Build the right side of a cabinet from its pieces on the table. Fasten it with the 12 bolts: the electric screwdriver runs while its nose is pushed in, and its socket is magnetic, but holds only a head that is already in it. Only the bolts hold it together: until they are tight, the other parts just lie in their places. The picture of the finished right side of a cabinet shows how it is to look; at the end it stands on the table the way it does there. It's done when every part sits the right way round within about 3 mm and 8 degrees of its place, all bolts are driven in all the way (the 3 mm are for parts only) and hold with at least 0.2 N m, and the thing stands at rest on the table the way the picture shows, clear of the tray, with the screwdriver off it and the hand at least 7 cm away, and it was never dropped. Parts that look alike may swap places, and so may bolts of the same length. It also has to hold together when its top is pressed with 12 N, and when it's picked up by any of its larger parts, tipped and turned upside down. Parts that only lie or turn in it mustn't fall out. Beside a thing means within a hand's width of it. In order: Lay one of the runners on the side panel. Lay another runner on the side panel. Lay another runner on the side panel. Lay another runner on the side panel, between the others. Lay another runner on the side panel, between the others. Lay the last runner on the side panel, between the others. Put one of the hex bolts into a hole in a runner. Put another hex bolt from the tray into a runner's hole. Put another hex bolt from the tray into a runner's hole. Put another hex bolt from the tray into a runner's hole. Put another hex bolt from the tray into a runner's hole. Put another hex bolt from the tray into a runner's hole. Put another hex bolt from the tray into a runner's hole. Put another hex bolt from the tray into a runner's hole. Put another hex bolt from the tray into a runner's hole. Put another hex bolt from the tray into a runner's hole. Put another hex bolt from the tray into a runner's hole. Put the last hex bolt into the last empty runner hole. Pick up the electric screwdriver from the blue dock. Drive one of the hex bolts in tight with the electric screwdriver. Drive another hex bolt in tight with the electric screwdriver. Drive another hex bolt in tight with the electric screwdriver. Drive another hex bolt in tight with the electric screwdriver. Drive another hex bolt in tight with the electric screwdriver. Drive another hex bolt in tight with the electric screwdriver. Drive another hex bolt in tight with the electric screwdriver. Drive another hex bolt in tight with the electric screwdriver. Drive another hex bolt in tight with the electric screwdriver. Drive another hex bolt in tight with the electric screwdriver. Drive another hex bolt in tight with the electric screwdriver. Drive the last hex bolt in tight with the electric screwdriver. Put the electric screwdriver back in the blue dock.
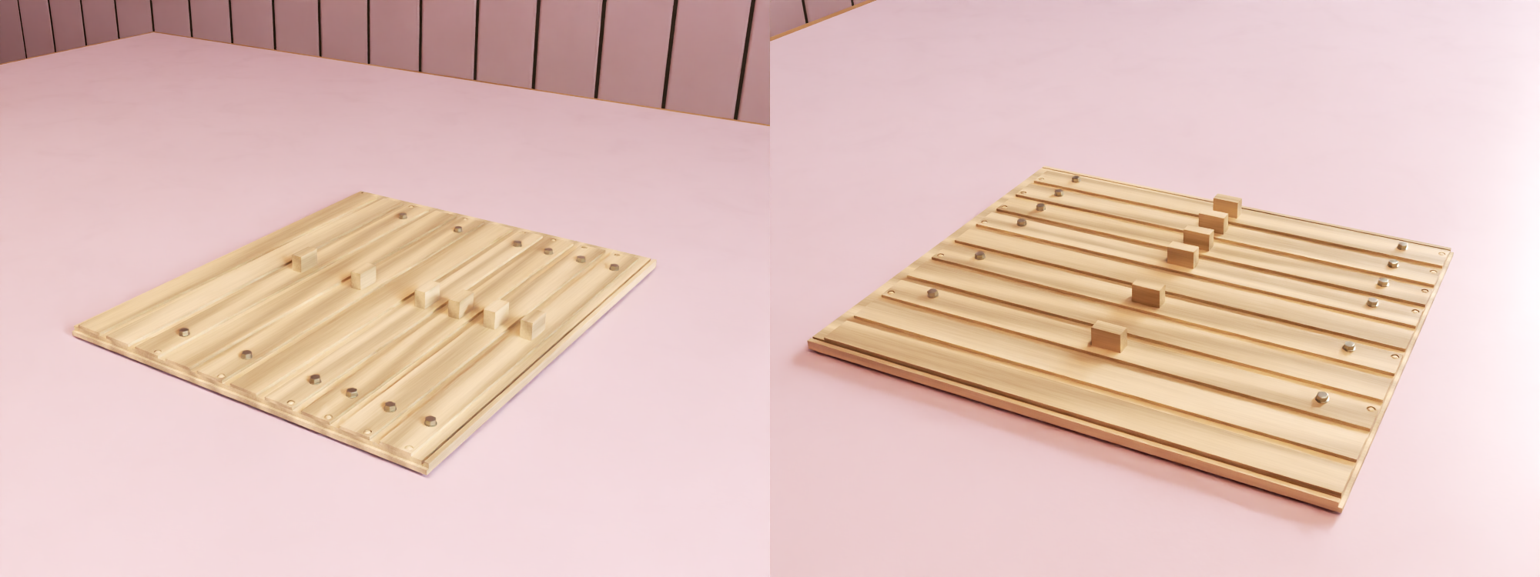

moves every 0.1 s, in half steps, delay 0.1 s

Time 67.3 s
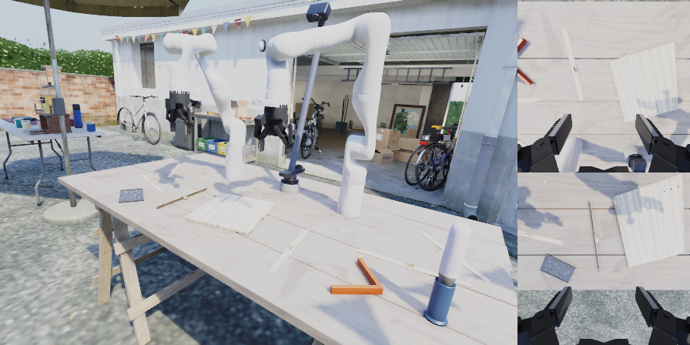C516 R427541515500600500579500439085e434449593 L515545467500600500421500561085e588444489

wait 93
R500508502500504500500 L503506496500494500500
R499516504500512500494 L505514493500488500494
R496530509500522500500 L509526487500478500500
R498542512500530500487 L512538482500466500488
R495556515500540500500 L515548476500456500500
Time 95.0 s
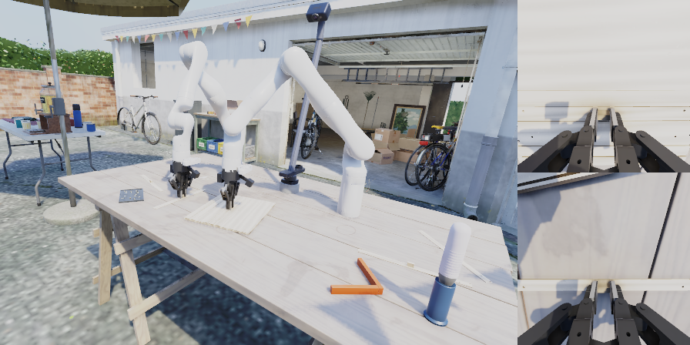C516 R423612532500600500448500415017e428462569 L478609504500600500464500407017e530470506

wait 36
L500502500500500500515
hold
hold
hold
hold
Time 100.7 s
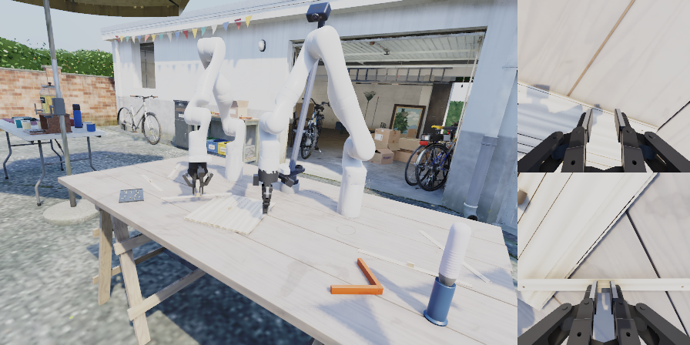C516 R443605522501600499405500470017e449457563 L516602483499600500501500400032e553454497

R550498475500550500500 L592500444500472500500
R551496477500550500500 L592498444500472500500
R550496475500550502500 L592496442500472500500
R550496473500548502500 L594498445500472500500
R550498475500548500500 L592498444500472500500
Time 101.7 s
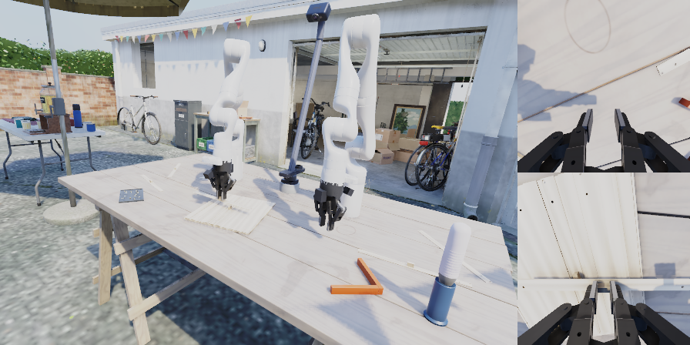C516 R469603510500600499419500558017e477458555 L566601454499600500550500413032e579449480

R550498475500550500500 L592498442498472498500
R549498477500548500500 L594498443498472498500
R549498477500548500500e558514497 L596498443500472500500
R549498477500548500500 L594498443500472500500e539510467
R549498477500548500500 L594498443500472498500
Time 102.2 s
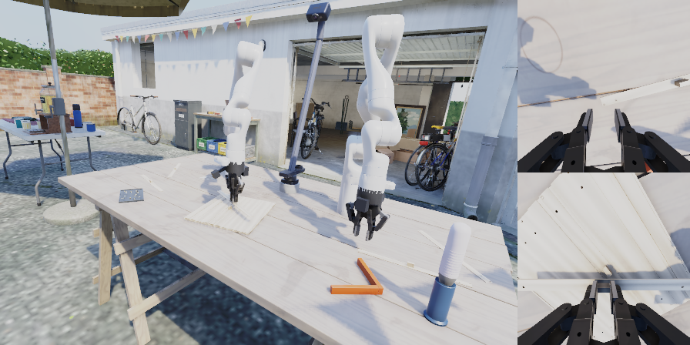C516 R483602504500600499453501588017e491461554 L592601439499600500570500429032e593449472

R549498477500548500500 L592498444500474498500
R549498477500548500500 L585500449500476500500
R547498476500546500500 L573500457500478500500
R547498476500546500500 L553500469500484500500
R547498478500546500500 L533498478498490500500
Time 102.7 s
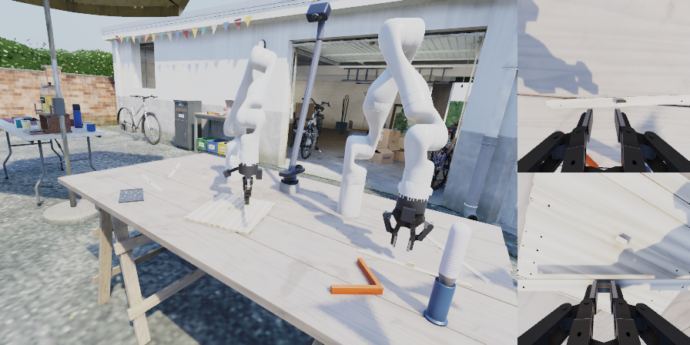C516 R496602499499600499496501600017e504466554 L615600426499600500585501447032e602453464

R545498478500544500500 L514500488
R538500481500538500500 L505500497
R527500487500528500500 L500502502500500498500
R518498489500518500500
R509500494500510500500
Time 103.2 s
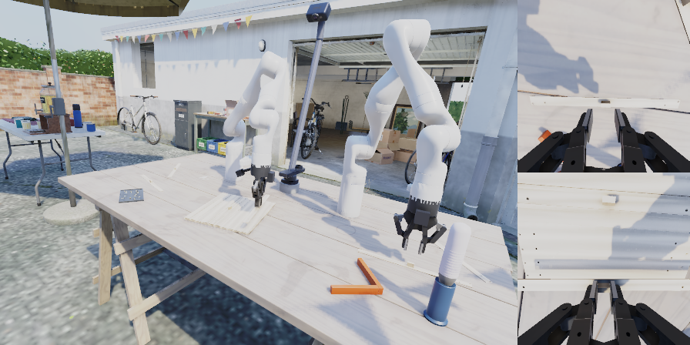C516 R507601494499600500532501595017e515471554 L620600423500600499587500451032e604454462

hold
R500500502
hold
hold
hold
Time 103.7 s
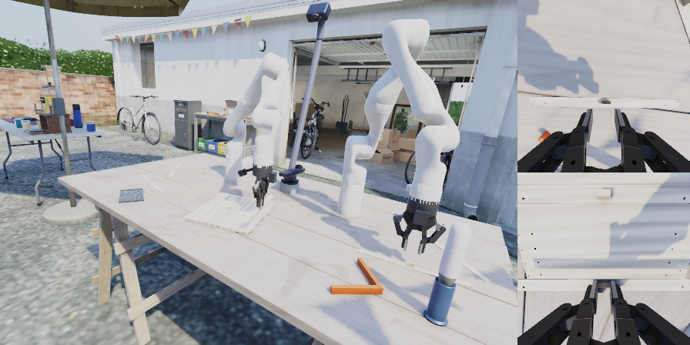C516 R508601493499600500536501593017e516471554 L620600423500600500587500451032e604454462

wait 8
R500502500
R500508500 L500506498
R498516500 L501514496500502500500
R498526502 L501524496
R498530502500500498500 L501528494500502500500
R500530502 L499534496500504500500
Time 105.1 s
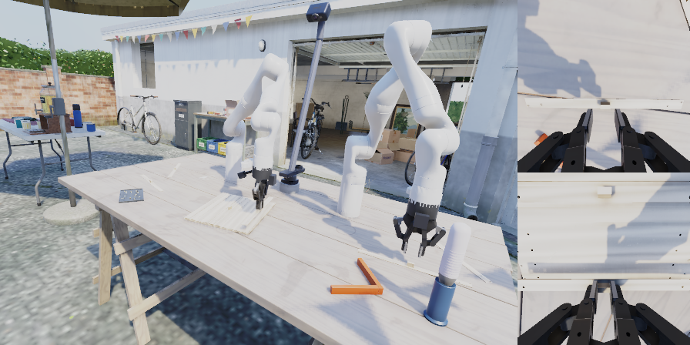C516 R508604493499600500536501593017e516473552 L620603423500600499587500450032e605455460

R498522500 L499532494
R500516500 L500526498
R500508500 L500516500
R500504500 L500510500
hold
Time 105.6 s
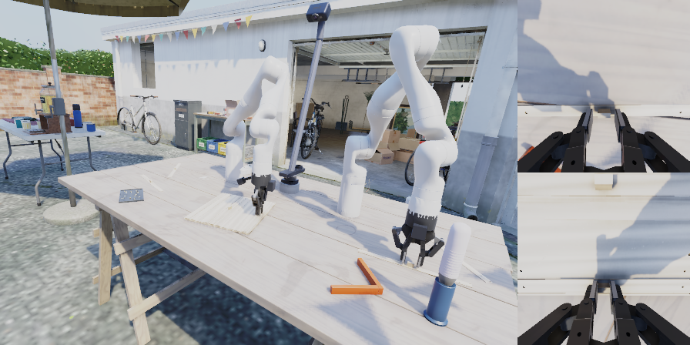C516 R508610494500600500536500593017e516475549 L620610422500600500586500449032e606460453

R500502500
L500500500500500500468
hold
hold
hold
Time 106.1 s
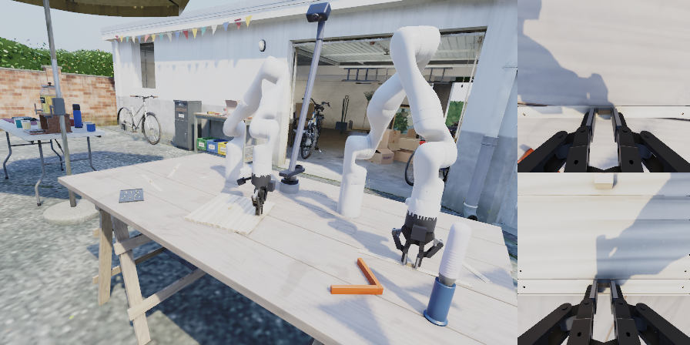C516 R508610494500600500536500593017e516475549 L620611422500600499586499449017e606460453

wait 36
R500502500500500500515
L500494500
L498486502
L489478506500496500500
R500498500 L475476516500492500500
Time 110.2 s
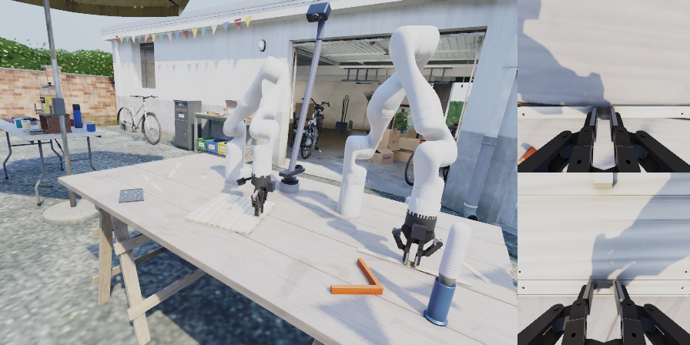C516 R507610494500600500536500593032e516475549 L620610422500600499586500449017e606459454

R500492500 L454478528500486500500
R500486502 L438482537500480500500
R491478504500498500500 L422490548502474500500
R479474514502494500500 L413496553500470500500
R458476527500492500500 L410498554500470498500
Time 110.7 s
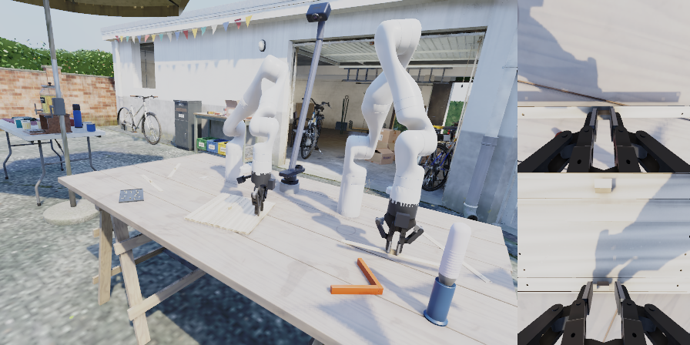C516 R507608494500600500536500593032e515474551 L606605429499600500593500463017e596454462

R442480538500488500500 L411498552500472500500
R424488549500484500500 L413496551500472500500
R414494555500480500500 L415496553500472500500
R409500562500480500500 L417496551500474500500e437496551
R411498560500480500500 L419498550500474500500
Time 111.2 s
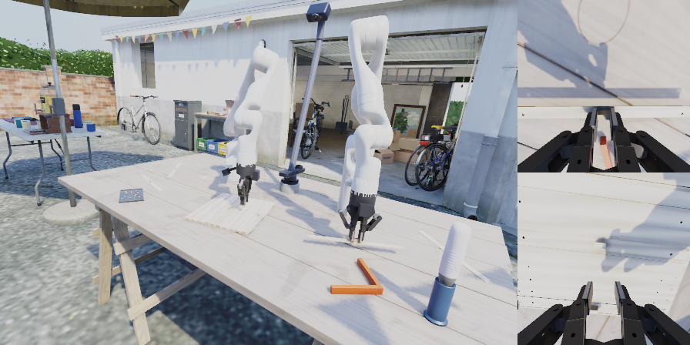C516 R490603504500600500524500597032e504465555 L582604443500600499599500489017e578452473

R409496560500482500500 L422498548502474502500
R409498560500482502500 L422498548502476502500
R409498562500480502500 L424496547500476500500
R411498560500480500500 L424496545500476500500
R408498558500480500500 L425498543500476500500
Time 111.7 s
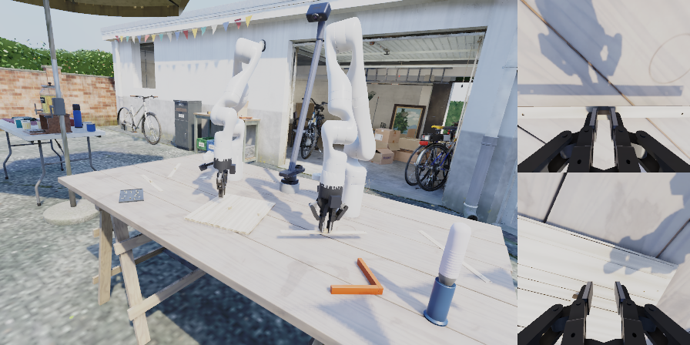C516 R466603520499600500505500600032e485457559 L561603455500600500599500513017e564451487

R409500560502480500500 L424498545500476500500
R407498560500482500500 L426498547500476500500
R409498560500482500500 L424496547500476502500
R409496562500480502500 L424498547502476500500e461514564
R411498562500480502500 L422498544502474500500
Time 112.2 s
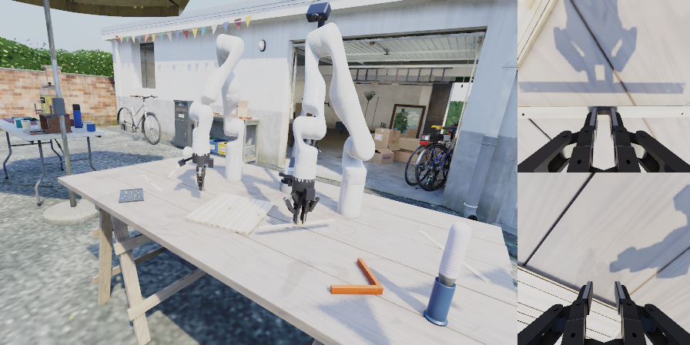C516 R440602535500600499487501599032e465453564 L541603467500600499594501535017e553453502

R409498560500482500500 L420498546500474500500
R411500560502482500500 L420498546500474500500
R409500560502480500500 L420498548500474500500
R411502560500480500500 L420498546500474502500
R409500560500482502500 L417498549500474502500
